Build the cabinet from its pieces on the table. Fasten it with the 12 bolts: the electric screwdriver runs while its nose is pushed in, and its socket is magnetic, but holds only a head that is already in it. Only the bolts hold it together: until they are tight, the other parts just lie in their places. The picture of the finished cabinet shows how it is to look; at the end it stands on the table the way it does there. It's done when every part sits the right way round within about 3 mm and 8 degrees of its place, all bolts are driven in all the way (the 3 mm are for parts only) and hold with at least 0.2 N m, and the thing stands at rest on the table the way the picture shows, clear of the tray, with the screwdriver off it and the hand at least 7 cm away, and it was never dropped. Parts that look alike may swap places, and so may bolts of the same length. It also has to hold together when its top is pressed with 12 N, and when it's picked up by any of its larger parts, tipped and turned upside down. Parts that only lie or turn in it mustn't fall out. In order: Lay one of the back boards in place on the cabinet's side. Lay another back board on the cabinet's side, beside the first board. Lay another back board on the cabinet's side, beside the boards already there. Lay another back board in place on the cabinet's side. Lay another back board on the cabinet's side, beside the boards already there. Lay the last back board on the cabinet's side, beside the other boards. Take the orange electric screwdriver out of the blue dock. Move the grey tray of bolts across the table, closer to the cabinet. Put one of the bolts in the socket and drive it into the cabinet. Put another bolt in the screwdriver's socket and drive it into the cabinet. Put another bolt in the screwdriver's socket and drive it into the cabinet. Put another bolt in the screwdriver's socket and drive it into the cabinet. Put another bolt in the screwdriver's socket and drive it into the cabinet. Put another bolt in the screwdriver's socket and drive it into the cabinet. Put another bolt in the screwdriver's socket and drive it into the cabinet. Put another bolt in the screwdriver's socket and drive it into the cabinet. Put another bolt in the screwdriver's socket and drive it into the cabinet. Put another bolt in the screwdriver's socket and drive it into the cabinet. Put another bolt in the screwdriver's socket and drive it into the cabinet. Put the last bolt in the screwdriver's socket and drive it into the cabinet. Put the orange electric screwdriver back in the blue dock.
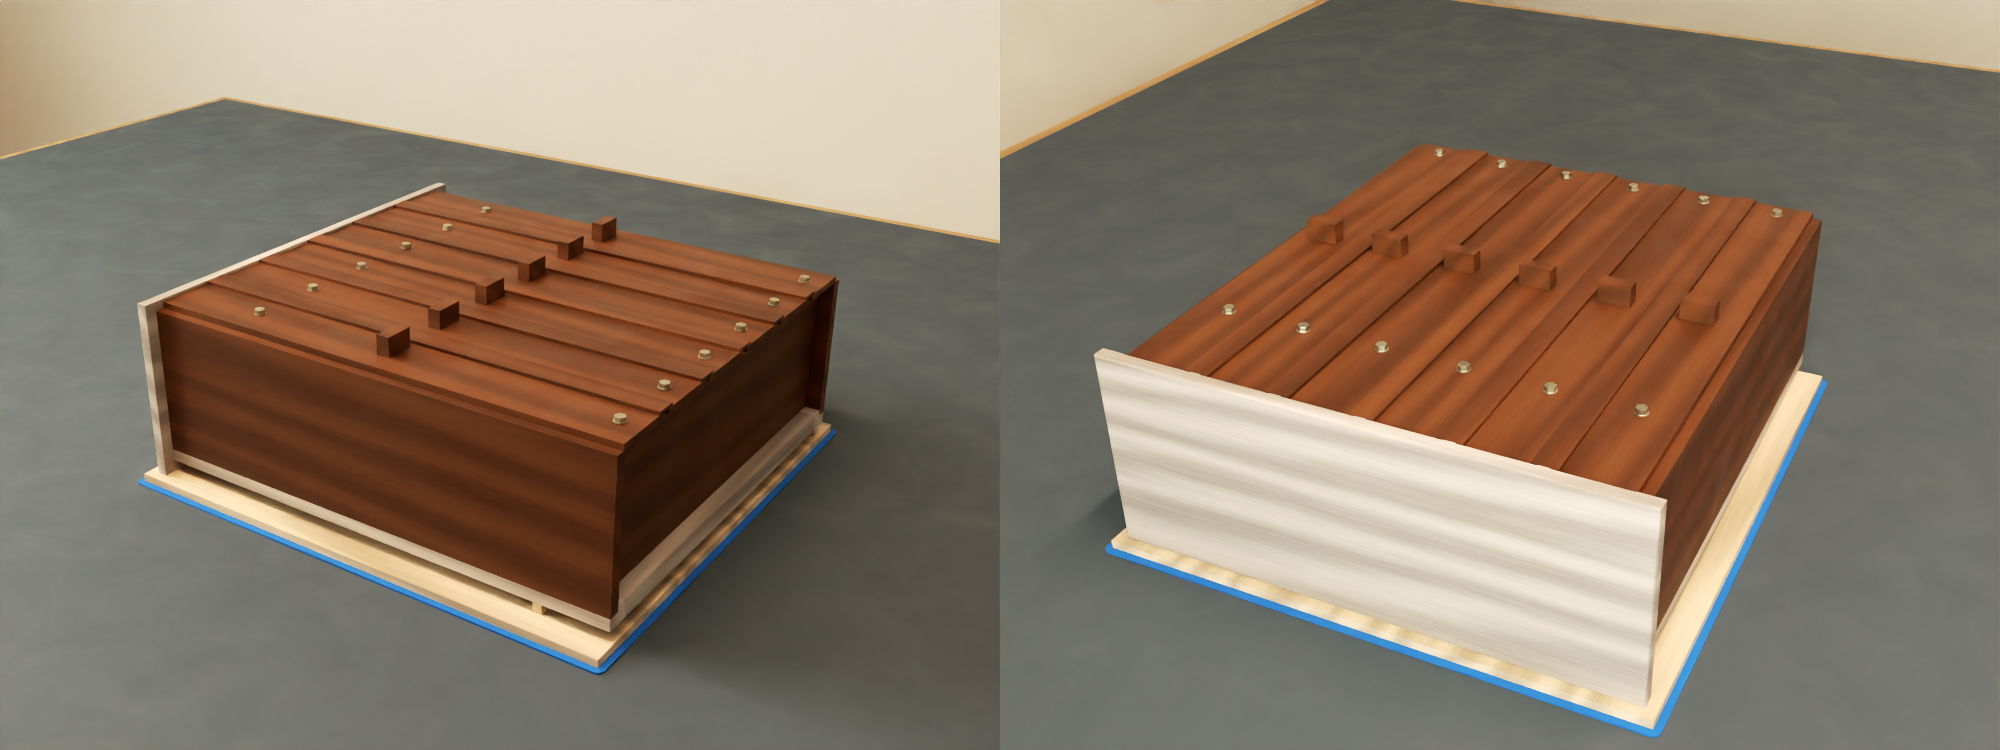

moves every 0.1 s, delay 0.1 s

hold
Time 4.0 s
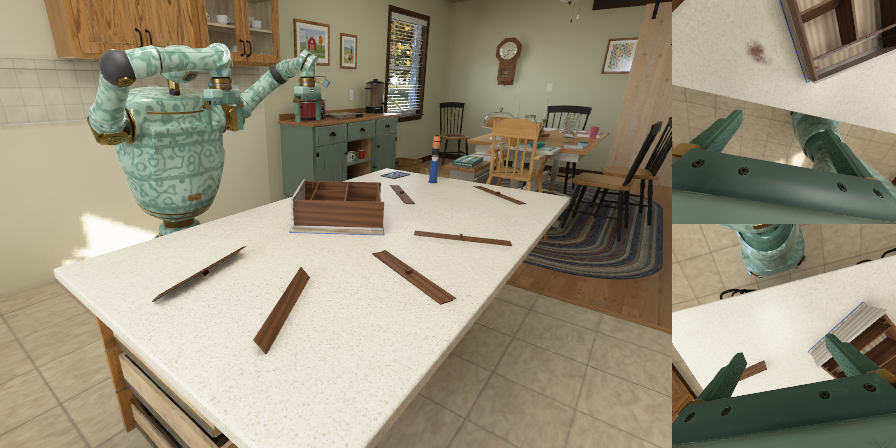C521 R408538571500600500564500577110e353492525 L472537647501600500436501423110e434491709

L499499500
hold
hold
R499499501
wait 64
R499500497500501500500
R497501492499504499500
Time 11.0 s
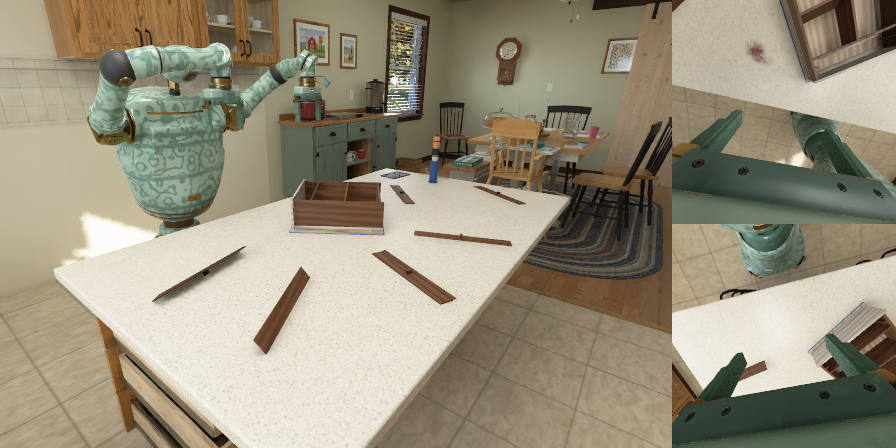C521 R408538571500600500564500577110e352492525 L472537647501600500436501423110e434491709

R494503483498508497489
R490505470498513495500
R487506460497517494460
R485507456497519494460
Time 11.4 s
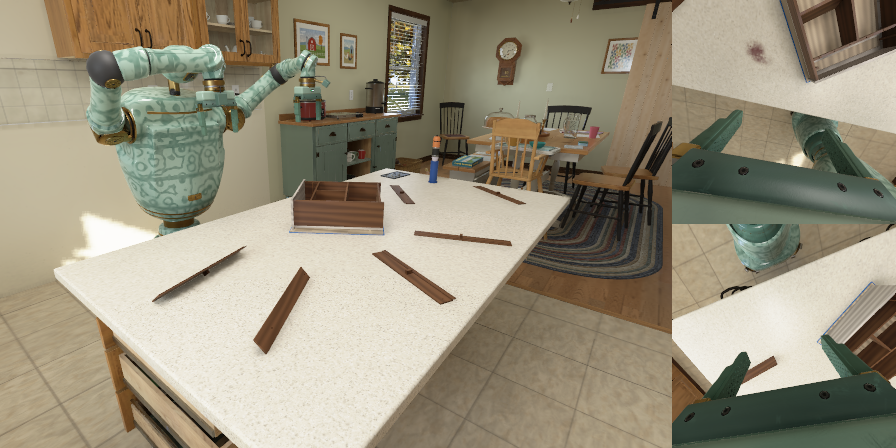C521 R404541559506600496577498564069e344493517 L472537647501600500436501423110e434491709

R485508455497520494460
R484508454497520493468 L500500501
R483507452497521492483
R483507450498522491500
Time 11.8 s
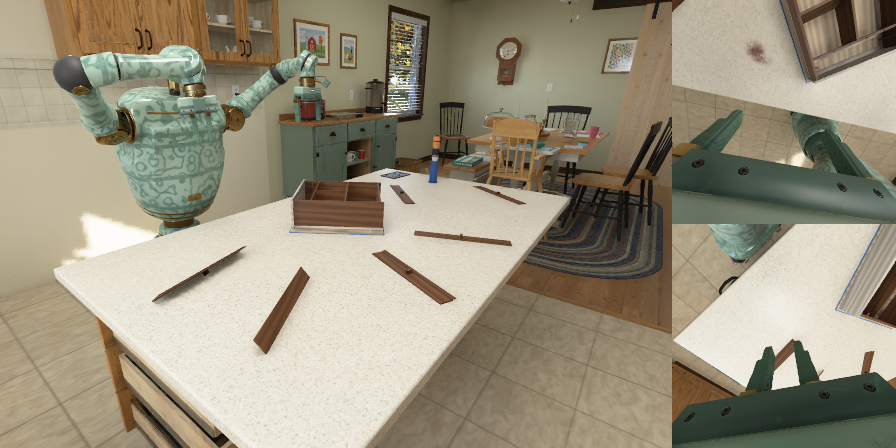C521 R397544539515598489592490538024e327498507 L472537648501600500436501423110e434491709

R483508449498522491500
R483508448498522491500
R484507450499521490500
R486507453500520490500
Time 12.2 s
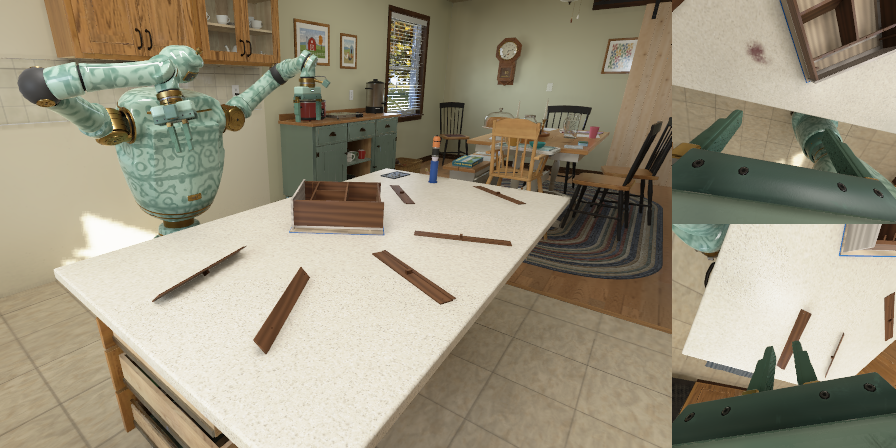C521 R389548517524595481597477507024e309506501 L472537648501600500436501423110e434491709

R488507460500517492500
R491505472500512494500
R495502484499507496500
hold
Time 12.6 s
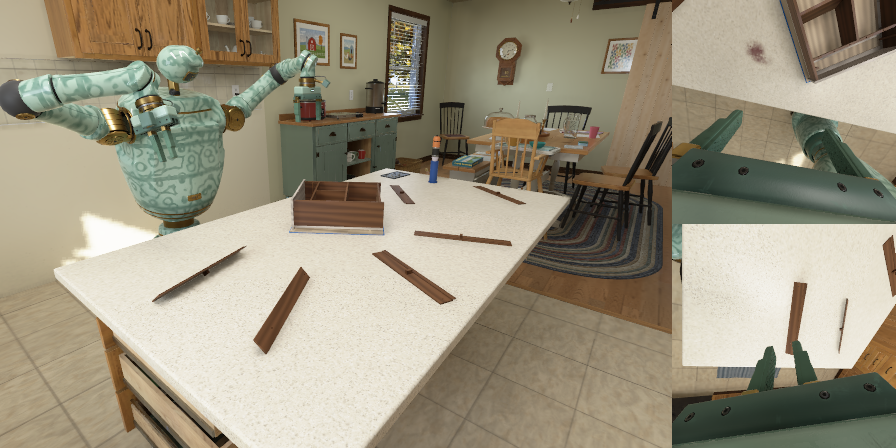C521 R385550504529593477594467488024e300512499 L472537647501600500436501423110e434491709

R499499499
hold
hold
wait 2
L500500502
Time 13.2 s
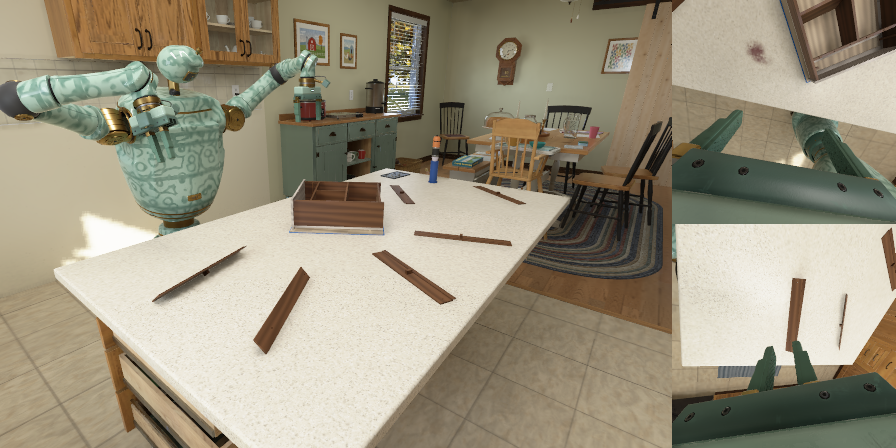C521 R385550503529593476594467488024e300512499 L472537648501600500436501423110e434491709

L502500506498499500500
L503500510497498499500
L505502514496498499500e496512515
L506504516495498499500
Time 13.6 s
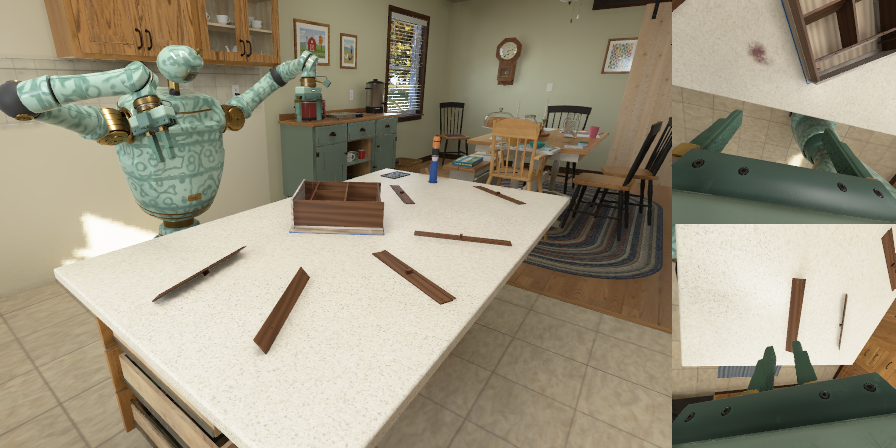C521 R385550503529593476594467488024e300512499 L473538651502600496438498422110e433495714

L506506517493498500500e496520519
L506509517492499500500
L506512514492500500500e498530519
L506516510491501500500
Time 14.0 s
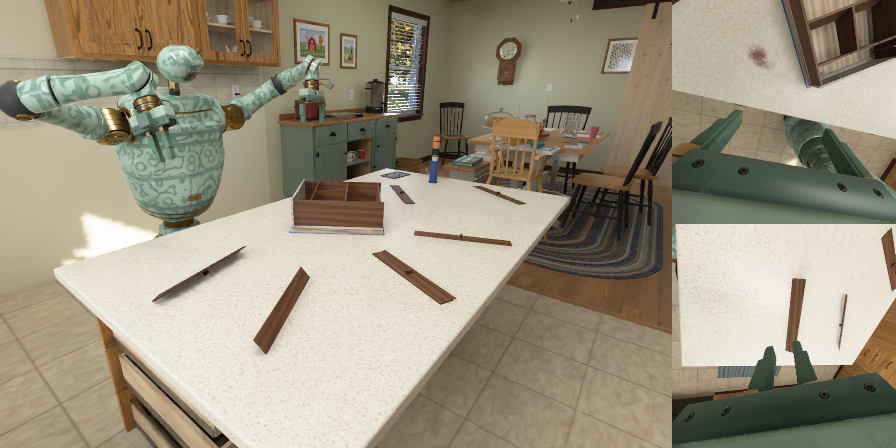C521 R385550504529593476594467488024e300512499 L476542658502599484439489421110e432506722

L505518504491503500500e504537513
L505519497491505500500
L504520488491507499500e511540502
L503519478490510498500e516542495
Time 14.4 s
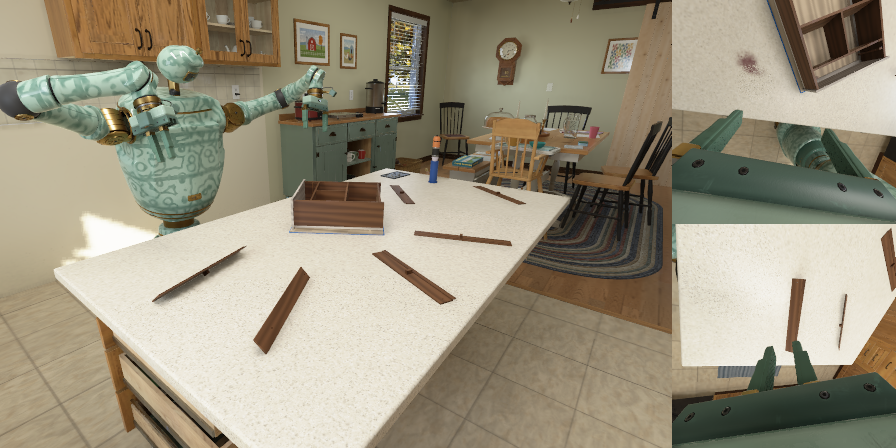C521 R385550504529592476594467488024e300512499 L478550657500595470434478428110e436523726

L502515468491513497500e520539487
L499511460493515496500e525534479
L496507457495516495500e525526474
L494502456497518492500e525516471
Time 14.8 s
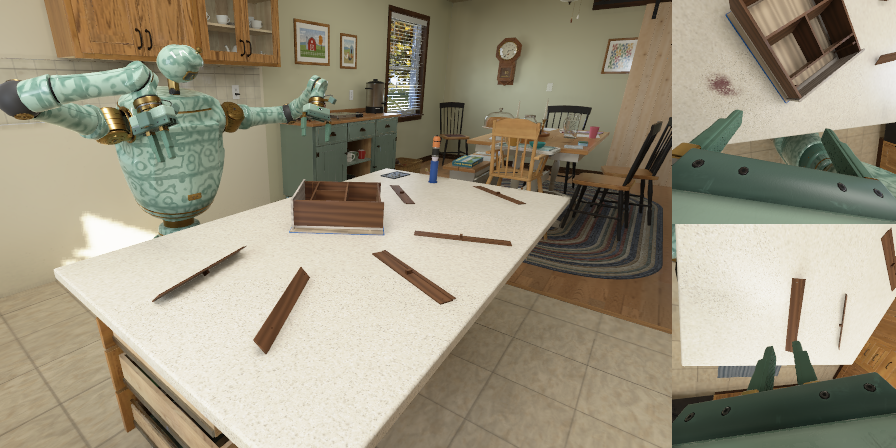C521 R385550504529592476594467488024e300511500 L478555641497592460419475447110e445538718

L493499457500519490500e524509469
L493495462503519488500e522501468
L491492466504519487500e519493469
L491490468505518486500e517489469
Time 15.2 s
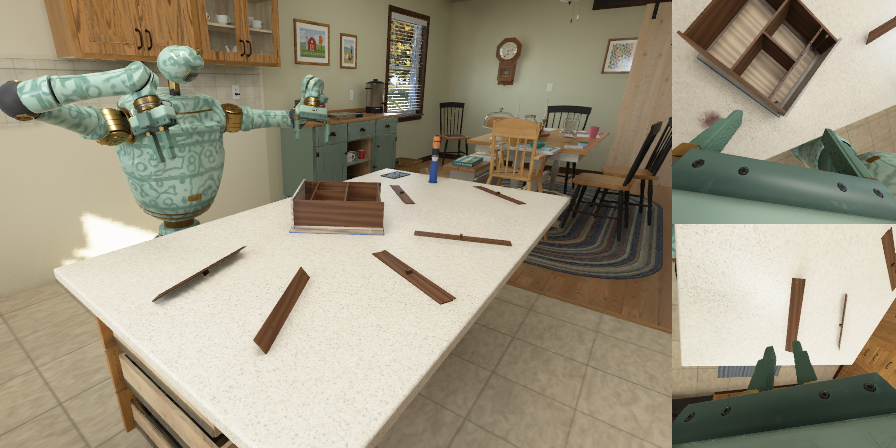C521 R385550504529592476594467488024e300512499 L475554624502593464404491473110e455539704

R500500500 L493488470506517485500e514485471
L493487474506515485500e511482473
L493486478506513486500e509481476
L494486482506511487500e506481479
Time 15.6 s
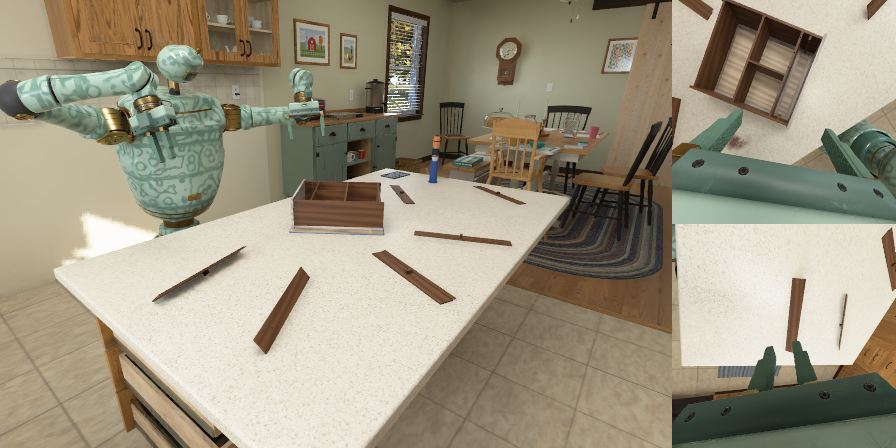C521 R385550504529592476594467488024e300512499 L472549612515594471401514496110e460532692

L496488485506510488500
L496488488505508489500e502483486
L496492492504506491500
L498493495503504494500
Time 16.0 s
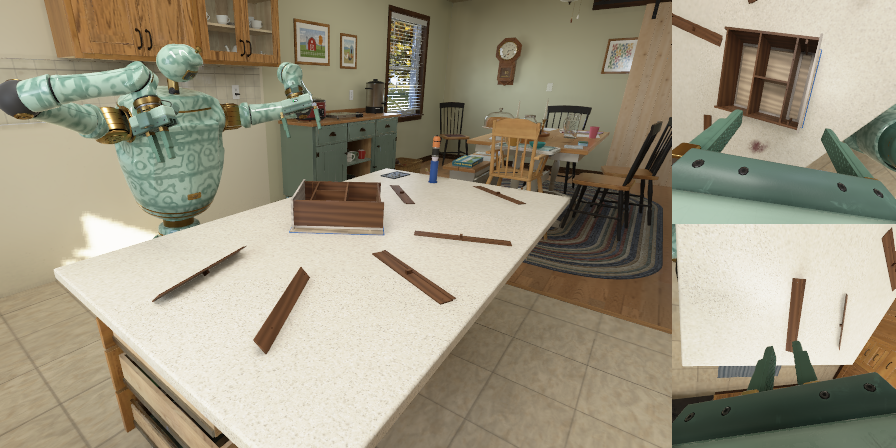C521 R385550504529593476594467488024e300511500 L470544606527593476405530510110e461525685

L499496497502502497500
L499497499
hold
hold
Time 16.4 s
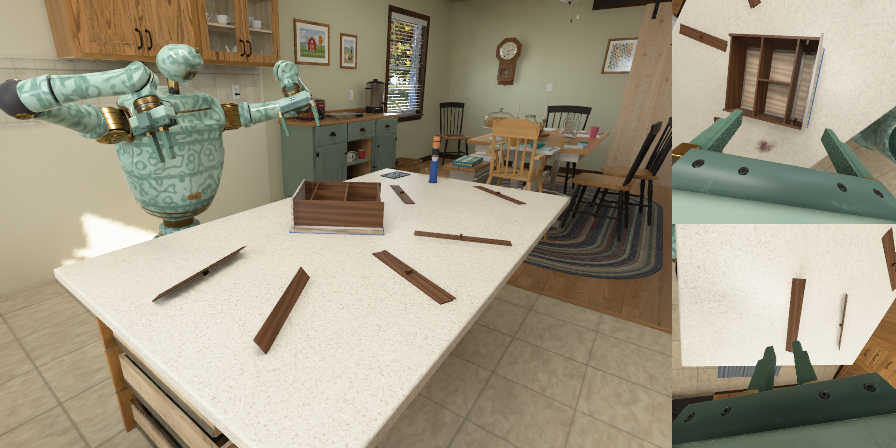C521 R385550503529593476594467488024e300511500 L470543606529593477406532512110e461524683

hold
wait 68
R500501499501503499500
R501503496503507497504
R503507491505515494500
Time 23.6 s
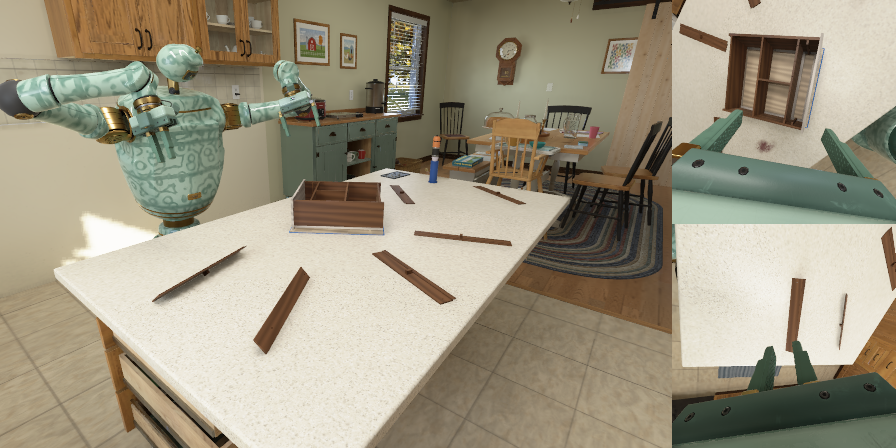C521 R385551503530592476593466485024e300512499 L470543606529593477406532512110e461524683

R505511487507524491500
R507515483510530488500
R508518481512534486500
R509518479512536486500
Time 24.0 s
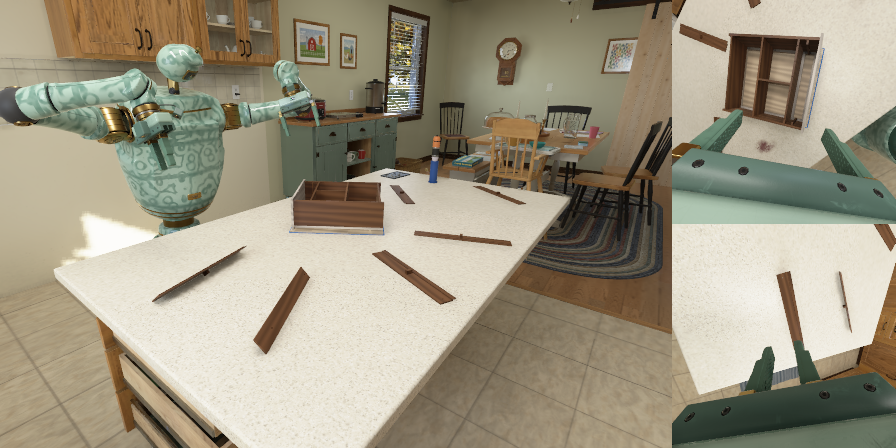C521 R388556497534591476574458447028e299519498 L470543606529593477406532512110e461524683

R509518479513536485500
R508518479514536484500
R508518478515536484500
R509517479516535484500
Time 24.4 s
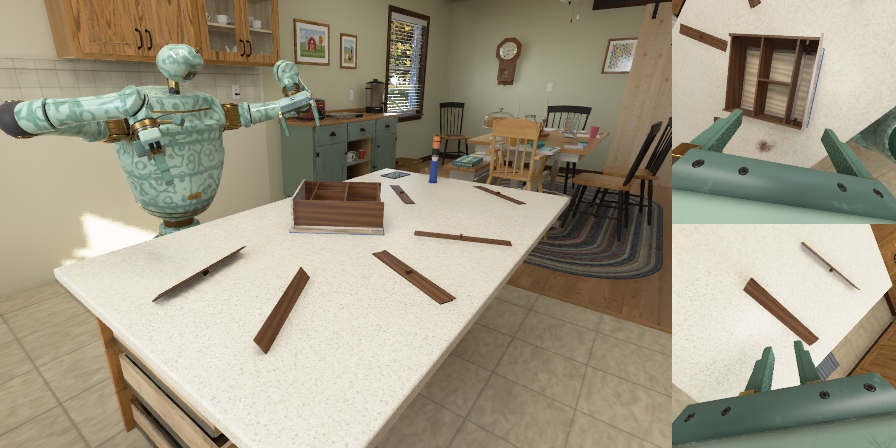C521 R392565487540588474525462411028e298526497 L470543606529593477406532512110e461524683

R509517480516534484500
R509517479517534484500
R509517479517534484500
R509518479518534484500
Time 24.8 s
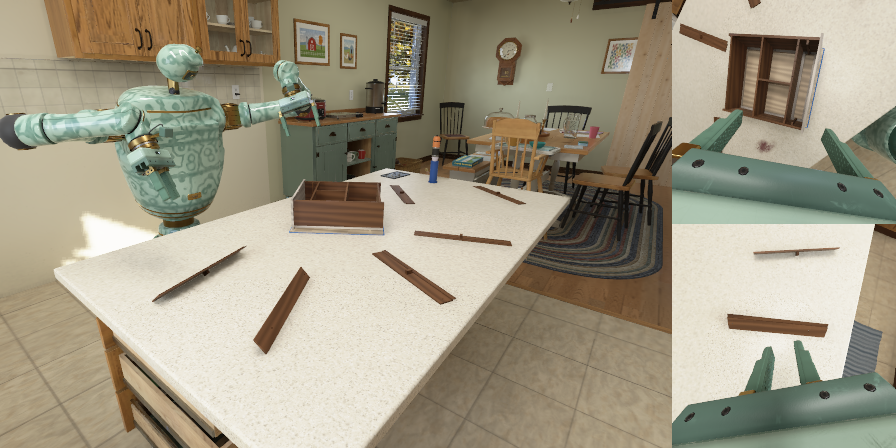C521 R396572478546584473470486406028e298533496 L470543606529593477406532512110e461524683

R508518479519534484500
R508518479519533483500
R508517479519532483500e501513499
R508517479520532483500 Le499497502
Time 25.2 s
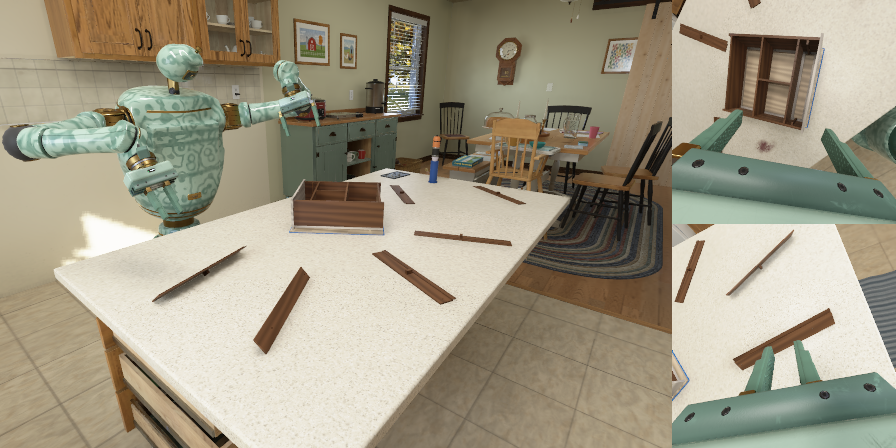C521 R399580469552580471429522433028e299540496 L470543606529593477406532512110e462524683

R508517479521532483500e504515500 L500500500
R508516479522531483500
R509520478523531483500
R510516478521529483500
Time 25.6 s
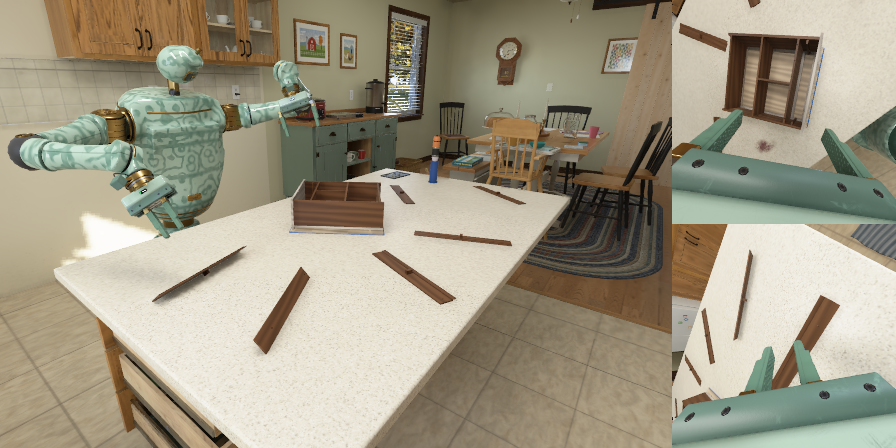C521 R403588459558576470419556484028e302547496 L470543606529593477406532512110e462524683

R507516482520526485500
R505512487516520488500
R504508491511514492500
R502503495505507495500
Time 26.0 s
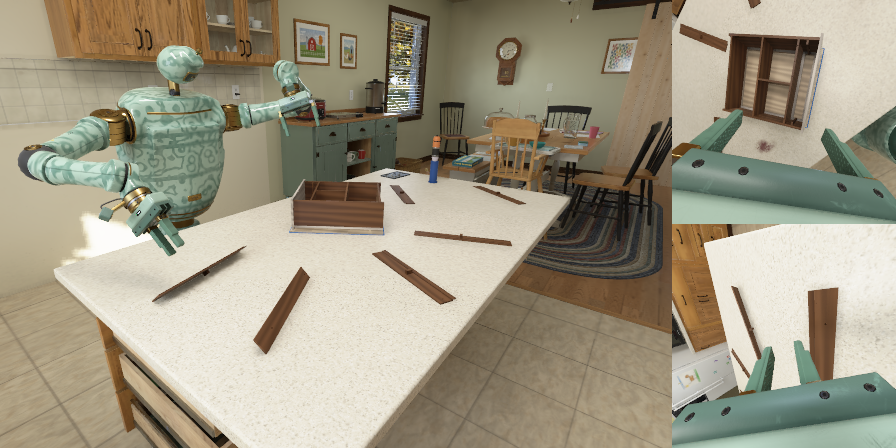C521 R406595452562572469434569528028e305552497 L470543606529593477406532512110e462524683

R500501499
hold
hold
hold
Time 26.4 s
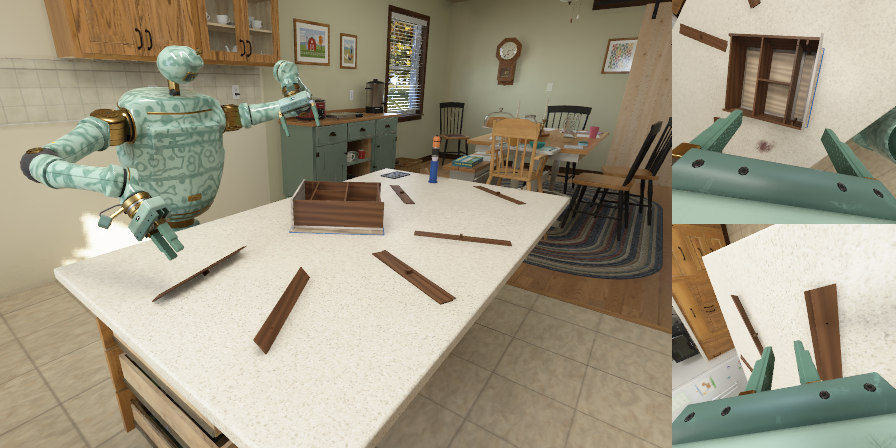C521 R406596451563571468437571532028e305553497 L470543606529593477406532512110e462524683

B501500502
B504498512
B509496528
B513494543
B517492554
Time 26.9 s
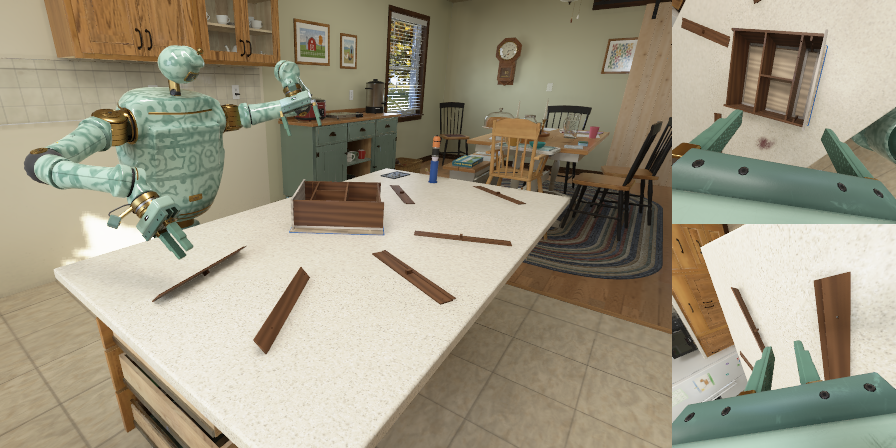C521 R418595453565571472435571528028e317553492 L472543611530593478406532507110e459524690

B518492558
B517493556
B515494546
B510495532
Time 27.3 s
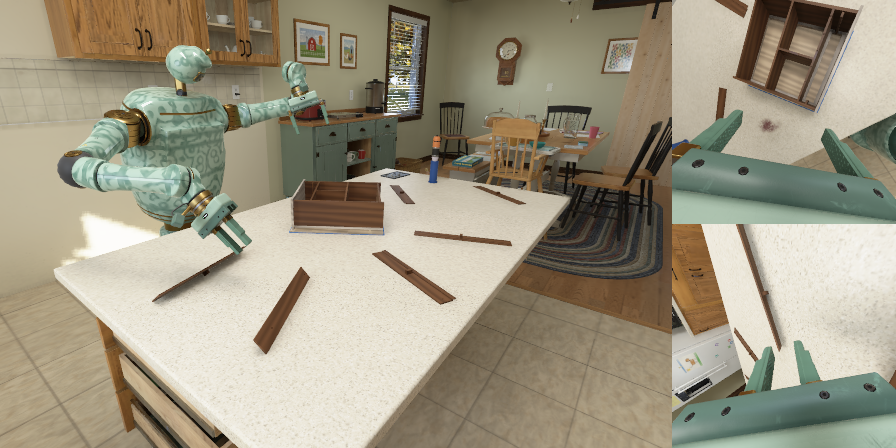C521 R451596463569571483431571517028e344553486 L479543628533593484406532491110e453524703

L499499500500500499500 B505497516
hold
hold
hold
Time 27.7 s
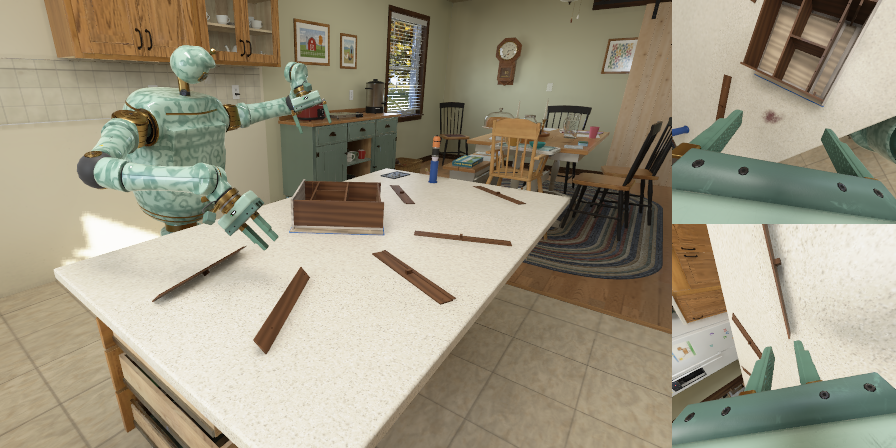C521 R459595467569571486431571514028e349553485 L480543633535593485406533487110e451524706

hold
hold
L499499500
hold
hold
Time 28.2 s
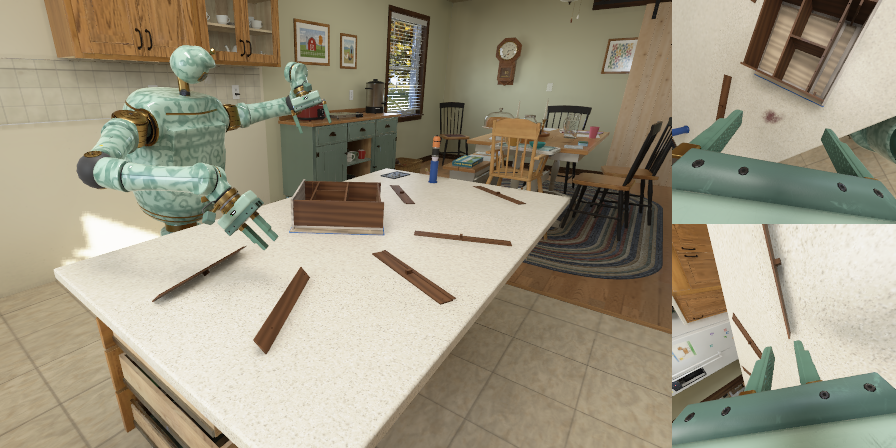C521 R459596467569571486431571514028e349553485 L480543633535593485406533487110e451524706

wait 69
R500500500500500500503
R504505499
R510511498500500500497
R517520496
